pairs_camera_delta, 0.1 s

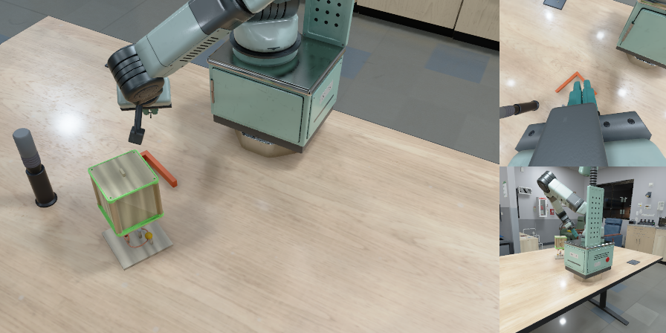R -204 -122 1077, -9 13 99, 99 -8 10, 6. Camera 893, 1 -72 -70

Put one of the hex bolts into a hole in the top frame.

position x=+11 y=+19 z=-48 rotation rx=+3.6 ry=-5.9 rz=-4.9 grip=-6
